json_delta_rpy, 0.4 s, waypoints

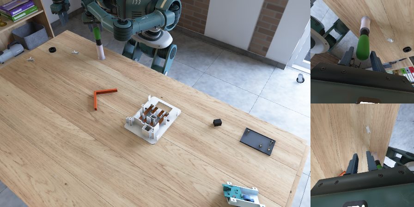R 329 -310 266, -1 1 -100, -97 -26 1, 24. L 221 -182 209, -26 -22 -94, 64 -77 0, 48. Base. Camera 1104 867 1027, -55 -38 -75, -57 82 0

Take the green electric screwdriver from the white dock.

{"left": {"position": {"x": 0.2, "y": -0.9, "z": -42.9}}, "base": {"forward": 0.0, "left": 0.2, "turn_left": 0.0}}
